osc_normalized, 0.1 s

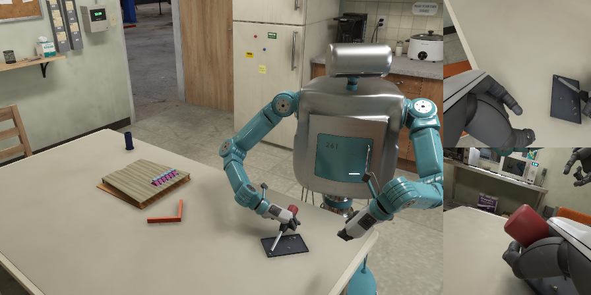R 353 -137 18, -31 44 -84, 46 84 27, 0, tips 34 65 102, 20 39 66, 5 39 65. L 510 35 178, -66 -34 -68, -74 44 50, 14, tips 15 -26 124, 15 -68 125, 7 -44 74. Base. Camera 1508 15 899, -85 -31 -43, -34 94 -3

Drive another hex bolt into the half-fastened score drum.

[0.001, 0.001, -0.003, 0.000, 0.000, 0.000, 1.00, 0.000, 0.000, 0.000, 0.000, 0.000, 0.000, 0.000, 0.000, 0.000, 0.000, 0.000, 0.000, 0.000, 0.000, 0.000, 0.70, 0.000, 0.000, 0.000, 0.000, 0.000, 0.000, 0.000, 0.000, 0.000, 0.000, 0.000, 0.000]
